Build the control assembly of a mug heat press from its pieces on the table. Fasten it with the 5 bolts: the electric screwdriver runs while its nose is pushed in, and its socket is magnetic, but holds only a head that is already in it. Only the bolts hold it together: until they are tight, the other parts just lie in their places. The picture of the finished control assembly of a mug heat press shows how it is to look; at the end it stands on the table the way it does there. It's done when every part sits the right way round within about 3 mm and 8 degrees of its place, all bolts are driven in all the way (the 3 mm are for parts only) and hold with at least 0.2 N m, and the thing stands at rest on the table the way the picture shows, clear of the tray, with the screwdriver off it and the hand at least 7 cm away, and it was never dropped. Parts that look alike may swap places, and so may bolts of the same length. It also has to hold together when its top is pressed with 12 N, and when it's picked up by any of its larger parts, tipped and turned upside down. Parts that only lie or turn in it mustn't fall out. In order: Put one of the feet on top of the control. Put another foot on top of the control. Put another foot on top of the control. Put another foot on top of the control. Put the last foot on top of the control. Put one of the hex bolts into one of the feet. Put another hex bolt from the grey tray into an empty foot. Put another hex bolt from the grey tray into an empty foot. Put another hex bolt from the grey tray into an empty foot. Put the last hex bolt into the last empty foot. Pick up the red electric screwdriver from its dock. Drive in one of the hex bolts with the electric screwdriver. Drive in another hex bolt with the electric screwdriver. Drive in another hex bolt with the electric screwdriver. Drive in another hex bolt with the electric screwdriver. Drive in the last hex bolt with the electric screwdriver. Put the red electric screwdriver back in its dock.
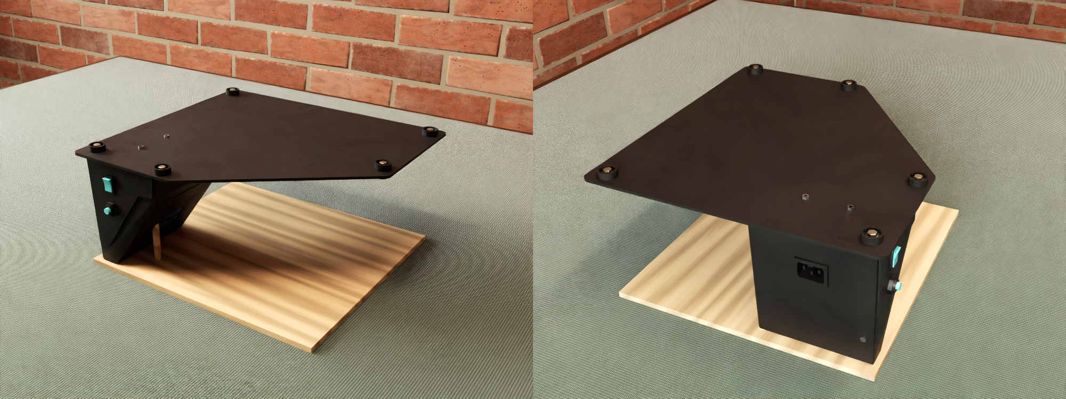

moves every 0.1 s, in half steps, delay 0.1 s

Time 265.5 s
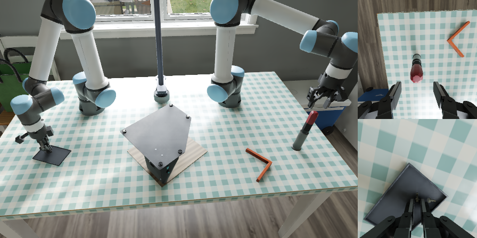C543 R340717430500600501459499591011 L648654438499600501400499495060

hold
R500504500
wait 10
R498502499
R498498499
hold
R500502500
hold
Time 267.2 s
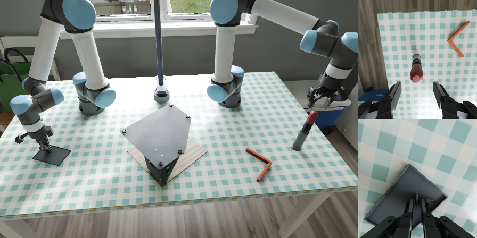C543 R340716429500600501459499591011 L648654438499600501400499495060

R500502500
hold
R500504500
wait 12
R500502500502500501496
hold
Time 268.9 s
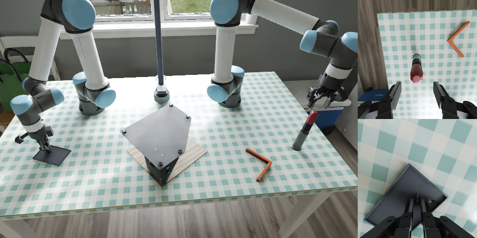C543 R340717429500600501459499591011 L648654438499600501400499495060

R500504500500500500500
hold
hold
R500504500500500500497
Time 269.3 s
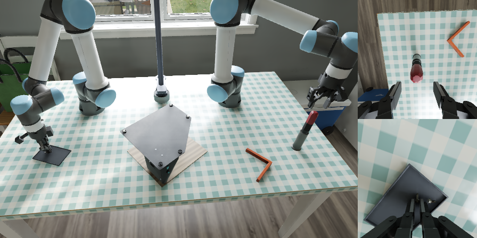C543 R340717429500600501459499591008 L648654438499600501400499495060

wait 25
R500502500
R500490500
R500474500
R507458499501500498500
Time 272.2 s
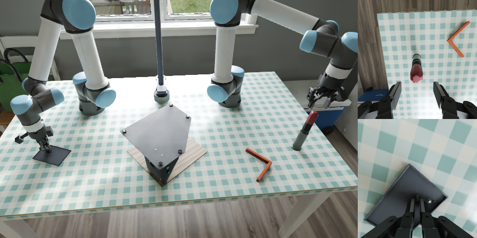C543 R340716429500600501459499591008 L648654438499600501400499495060

R519450495503498497500
R543450486509496493500
R570458478516494489500
R588466473519490486500
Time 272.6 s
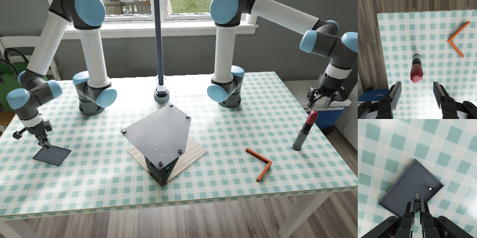C543 R345706428502600504458497591008 L648654438499600501400499495060

R599472469523488482500
R604474467524488480500
R605472465522490479500
R604472467523490477500
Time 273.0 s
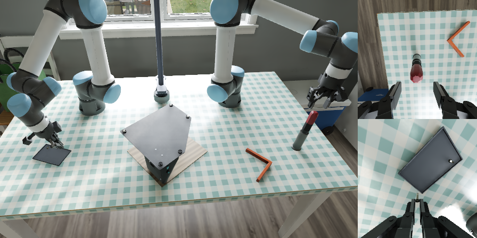C543 R366699421511597520450489586008 L648654438499600501400500495060

R601474468524490475500
R604476467524490475500
R607476466521490476500
R607474466522490475500
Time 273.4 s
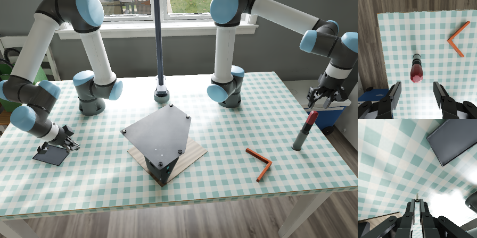C543 R388693414523590537441483579008 L648654438500600501400500495060

R602472466522490475500
R602474466522492475500
R604472467522492475500
R604472467520492474500
